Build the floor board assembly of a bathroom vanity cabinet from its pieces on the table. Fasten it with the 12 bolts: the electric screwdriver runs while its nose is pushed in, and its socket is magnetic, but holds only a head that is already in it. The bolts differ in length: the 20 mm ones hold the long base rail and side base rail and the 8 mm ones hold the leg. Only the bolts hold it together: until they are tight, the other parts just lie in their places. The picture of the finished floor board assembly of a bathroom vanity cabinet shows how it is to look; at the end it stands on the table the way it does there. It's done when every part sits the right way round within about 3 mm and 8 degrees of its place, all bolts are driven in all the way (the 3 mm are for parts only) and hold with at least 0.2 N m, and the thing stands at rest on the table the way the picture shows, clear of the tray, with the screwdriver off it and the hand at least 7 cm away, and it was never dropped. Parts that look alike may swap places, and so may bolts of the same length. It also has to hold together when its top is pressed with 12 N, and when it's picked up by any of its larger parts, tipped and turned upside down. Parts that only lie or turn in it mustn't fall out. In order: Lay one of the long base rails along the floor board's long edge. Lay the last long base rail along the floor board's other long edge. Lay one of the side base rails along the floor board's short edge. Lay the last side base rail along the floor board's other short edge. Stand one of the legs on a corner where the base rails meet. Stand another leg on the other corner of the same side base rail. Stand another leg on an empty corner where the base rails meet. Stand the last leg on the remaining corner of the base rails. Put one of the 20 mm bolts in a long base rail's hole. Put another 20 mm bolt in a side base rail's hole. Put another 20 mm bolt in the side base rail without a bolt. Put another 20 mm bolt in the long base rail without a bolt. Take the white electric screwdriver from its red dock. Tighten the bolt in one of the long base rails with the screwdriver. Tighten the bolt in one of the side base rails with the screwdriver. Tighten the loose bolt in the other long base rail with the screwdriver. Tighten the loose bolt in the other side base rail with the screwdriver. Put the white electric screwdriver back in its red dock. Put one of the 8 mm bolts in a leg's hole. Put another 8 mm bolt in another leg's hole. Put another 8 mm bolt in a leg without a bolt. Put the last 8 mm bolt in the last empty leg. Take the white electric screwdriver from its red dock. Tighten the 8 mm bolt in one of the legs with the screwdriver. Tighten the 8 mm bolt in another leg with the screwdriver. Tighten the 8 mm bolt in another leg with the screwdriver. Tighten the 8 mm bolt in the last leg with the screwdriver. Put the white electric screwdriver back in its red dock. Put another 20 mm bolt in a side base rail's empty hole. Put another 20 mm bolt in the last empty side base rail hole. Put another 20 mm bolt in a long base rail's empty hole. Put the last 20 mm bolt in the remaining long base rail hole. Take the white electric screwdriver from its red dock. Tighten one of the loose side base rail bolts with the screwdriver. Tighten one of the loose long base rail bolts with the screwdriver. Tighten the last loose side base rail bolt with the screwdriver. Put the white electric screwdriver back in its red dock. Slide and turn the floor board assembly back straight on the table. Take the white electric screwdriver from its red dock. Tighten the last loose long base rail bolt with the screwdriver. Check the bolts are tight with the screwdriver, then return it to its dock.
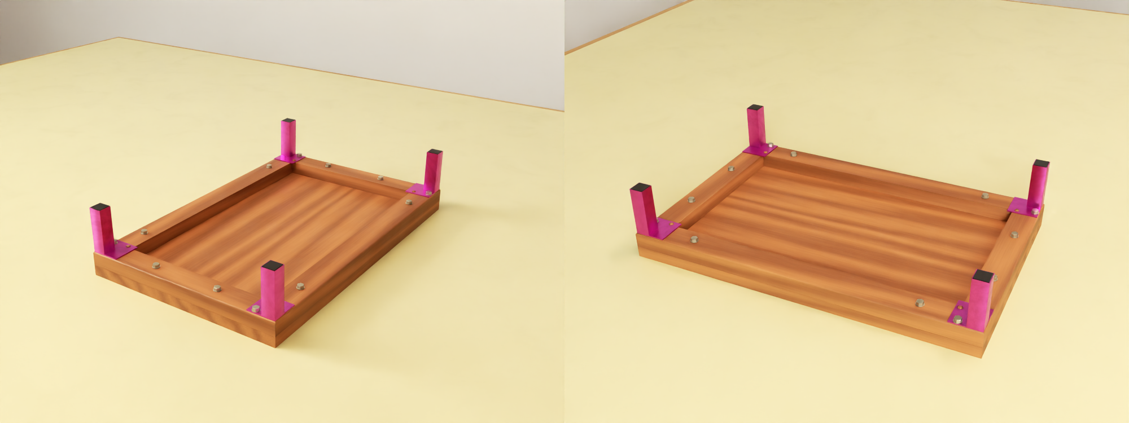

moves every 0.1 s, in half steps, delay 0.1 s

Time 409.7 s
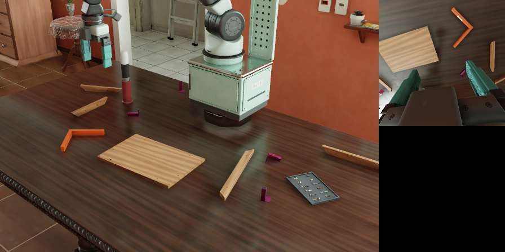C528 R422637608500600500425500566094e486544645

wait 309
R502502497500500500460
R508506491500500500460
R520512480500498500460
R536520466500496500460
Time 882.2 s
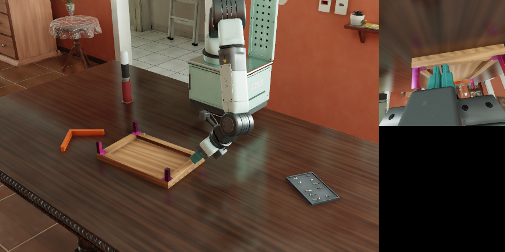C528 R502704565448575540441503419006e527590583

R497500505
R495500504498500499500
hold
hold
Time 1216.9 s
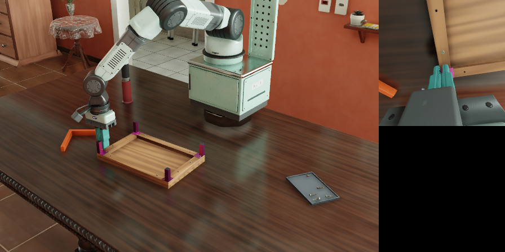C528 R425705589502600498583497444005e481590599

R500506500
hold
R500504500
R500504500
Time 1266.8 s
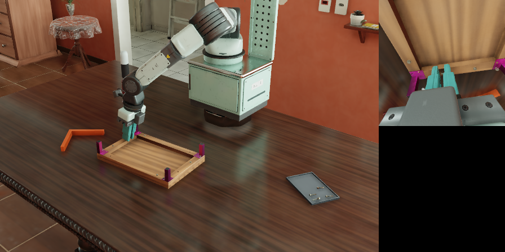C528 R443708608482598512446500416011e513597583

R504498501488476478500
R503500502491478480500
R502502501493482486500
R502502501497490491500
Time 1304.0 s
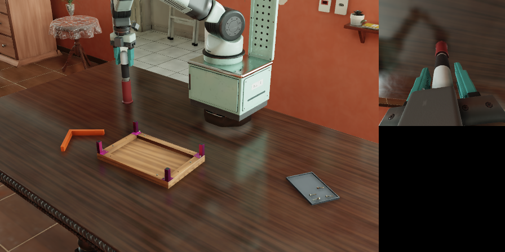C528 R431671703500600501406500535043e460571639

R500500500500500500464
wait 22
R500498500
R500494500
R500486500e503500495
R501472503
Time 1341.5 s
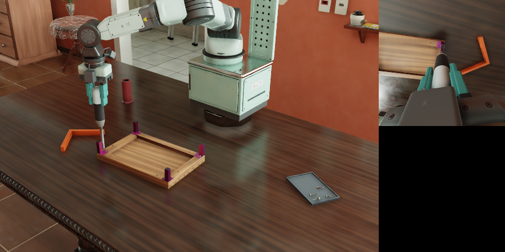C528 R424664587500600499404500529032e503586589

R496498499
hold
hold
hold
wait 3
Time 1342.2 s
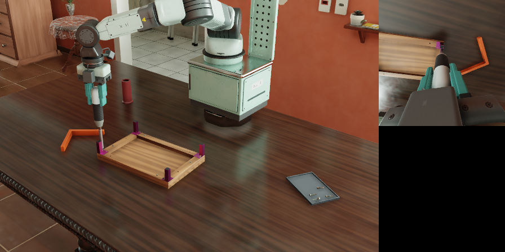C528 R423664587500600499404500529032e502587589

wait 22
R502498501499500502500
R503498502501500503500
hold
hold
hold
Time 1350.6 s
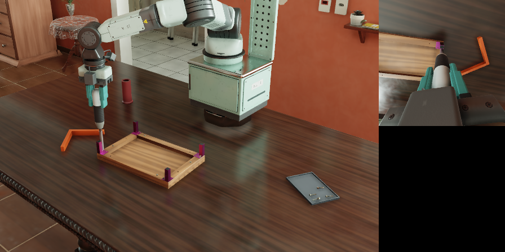C528 R424666587499600500404499529032e504587589

R501510498
hold
R501508498
hold
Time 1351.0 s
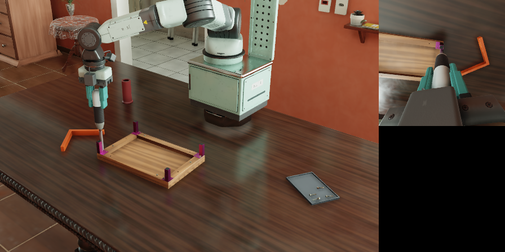C528 R424666587499600500404499529032e503588589

hold
R501508498
hold
R501510498
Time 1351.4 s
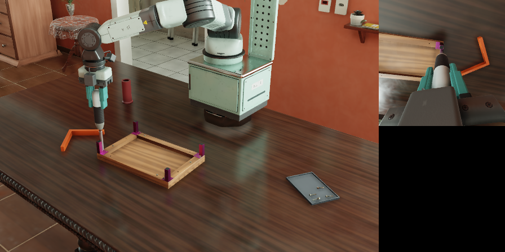C528 R424667587499600500404499529032e503588588

hold
hold
hold
hold
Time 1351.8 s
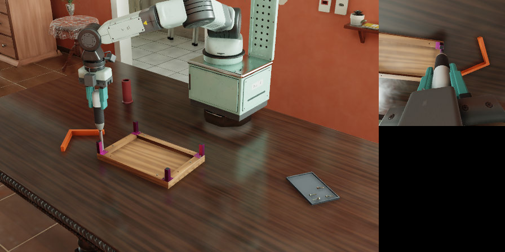C528 R424667587499600500404499529032e503588588

hold
R500510500
hold
hold
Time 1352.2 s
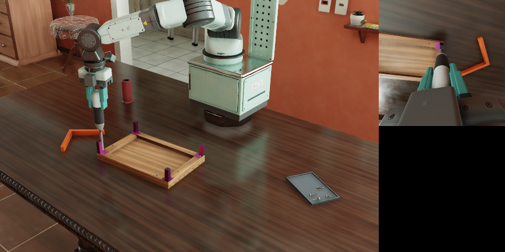C528 R424667587499600500404499529032e503588588

hold
hold
hold
hold
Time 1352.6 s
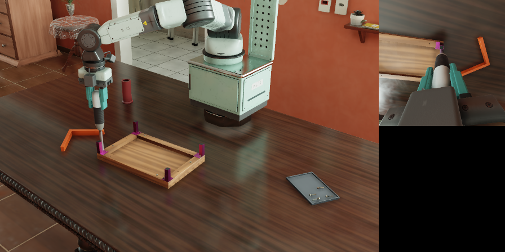C528 R424667587499600500404499529032e503588588

R503508499
hold
R501510498
hold
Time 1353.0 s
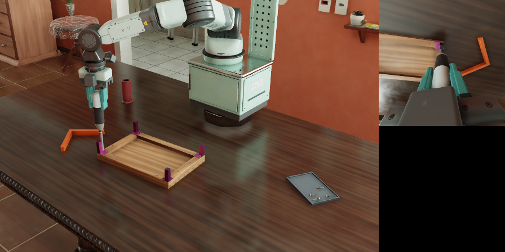C528 R424667587498600500404499529032e503588588

R501508498
hold
hold
hold
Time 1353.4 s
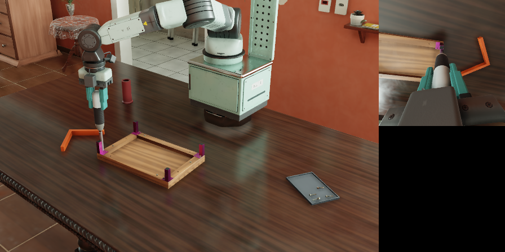C528 R424667587499600500404499529032e503588588

R500510500
hold
hold
R503508499
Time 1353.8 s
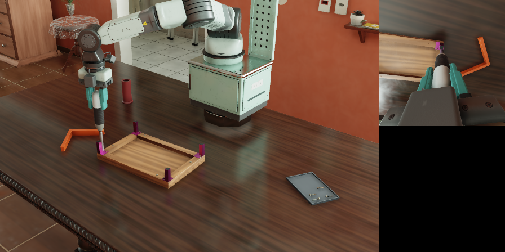C528 R424668587499600500404499528032e503588588

hold
hold
R501510498
hold
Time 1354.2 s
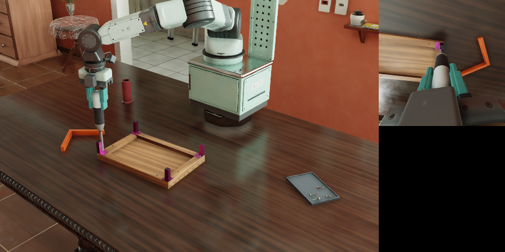C528 R424668587499600500404499529032e503588588

hold
hold
R501508498
hold
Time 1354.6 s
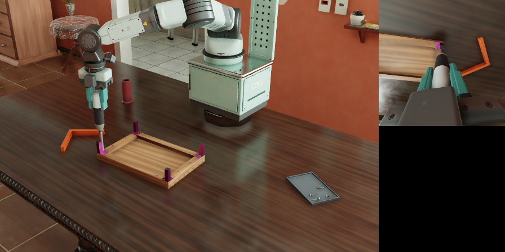C528 R424668587499600500404499529032e503588588

hold
hold
hold
Re481448528
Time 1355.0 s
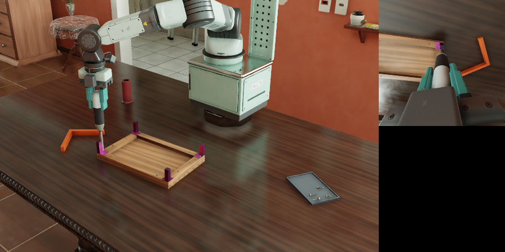C528 R424668587499600500404499529032e503588588

R502506501497498501500
R502504501497492501500
R502480501497490501500
R502436501498490499500
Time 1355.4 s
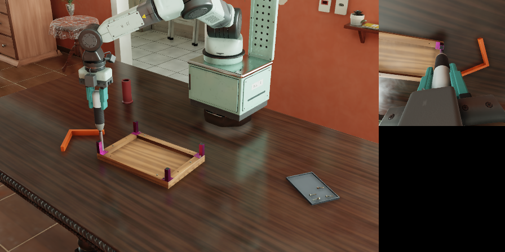C528 R424667587498600500403499526032e501581592

R502414504
R501430503500496500500
R502462501
hold
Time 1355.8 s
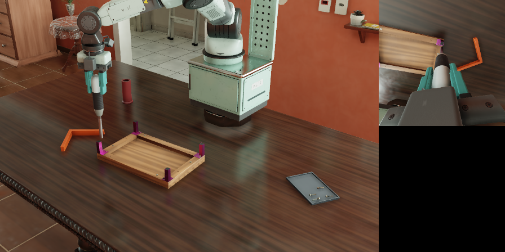C528 R424654588499600499402499522032e503574595

hold
hold
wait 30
R506498494
R514498485
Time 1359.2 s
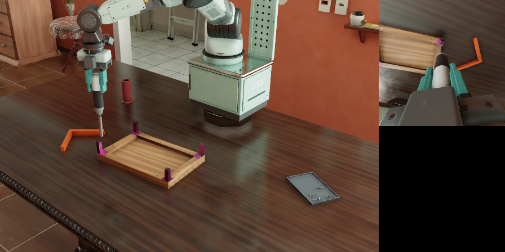C528 R424653588499600499402499522032e503574596

R531498470
R545498457
R560496444
R570496436
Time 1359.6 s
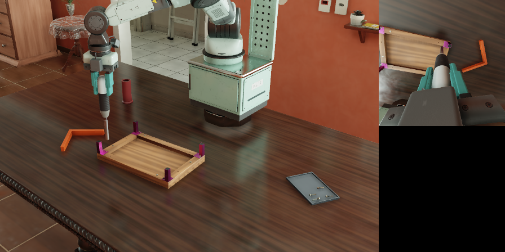C528 R432653581499600499402499522032e509573594

R579496430
R583496432
R581496431
R576498430
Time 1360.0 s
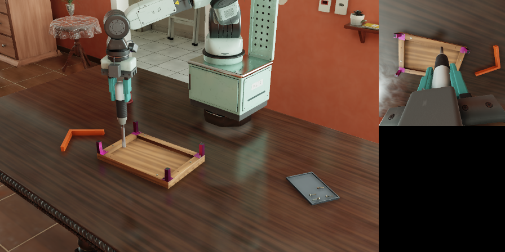C528 R448652567499600499402499522032e522573591

R578500429501500498500
R578500432
R575500432
R569502438
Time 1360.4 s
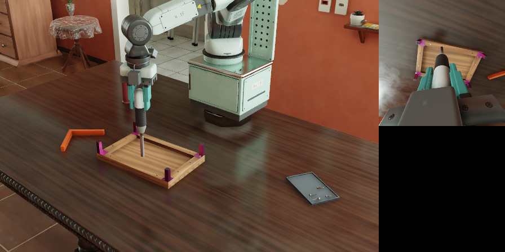C528 R464652552499600500402499522032e533575590

R557508446
R543514459
R524526478
R513534492
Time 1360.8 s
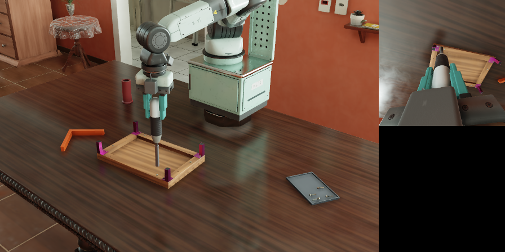C528 R475655542499600500402499522032e540578588

R506534499
R504530501
R502520501
R502512501
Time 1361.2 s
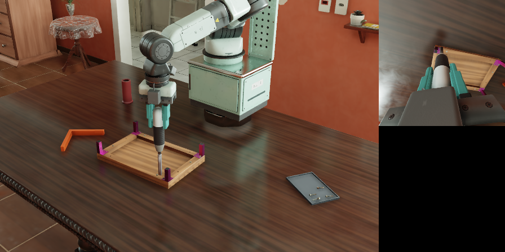C528 R476662541499600500402499522032e541582587

R500504500
hold
hold
R500498500
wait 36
R502498501
R503498502
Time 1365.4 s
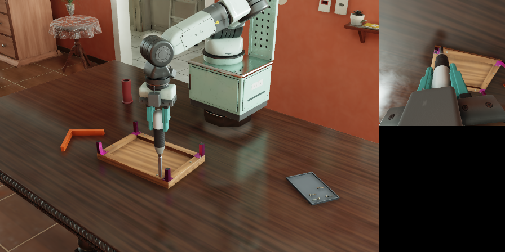C528 R476663541499600499402499522032e541582587

R505500503
R506500502
R508500503
R508498503
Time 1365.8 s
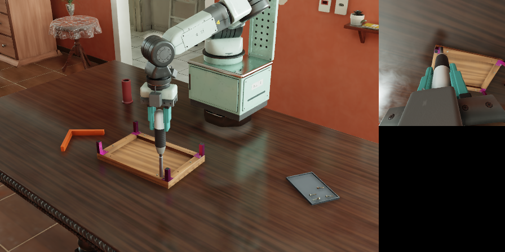C528 R477664542499600499402499522032e542582587

R506498502
R503500499
R503500499
hold
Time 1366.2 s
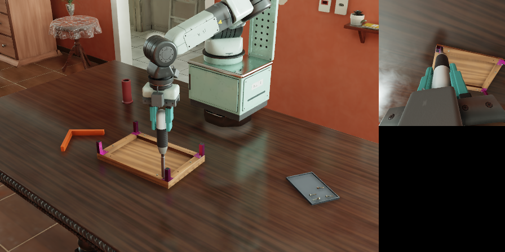C528 R479664542499600499402499522032e543582587

R501498498
hold
hold
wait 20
R498498499503500499500
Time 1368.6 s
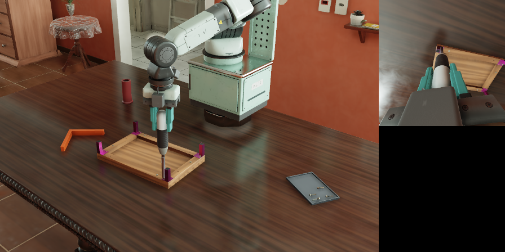C528 R479664542499600499402499522032e543582587

hold
hold
hold
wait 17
R500502500
